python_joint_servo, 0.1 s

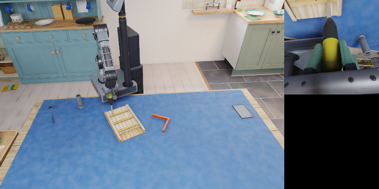R joints -78 16 112 -6 69 -14, 151 344 211, 5 -30 -95, 99 11 2, 32. Torso joints 475. Base. Camera 454 1475 1085, -35 -71 -61, -89 46 -3
arm.servo_j([-1.369, 0.281, 1.958, -0.104, 1.199, -0.248])
arm.gripper.move(0.032)
torso.move(0.475)
base.move(0.000, 0.000, 0.000)

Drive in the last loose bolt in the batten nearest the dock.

arm.servo_j([-1.362, 0.285, 1.960, -0.102, 1.196, -0.256])
arm.gripper.move(0.000)
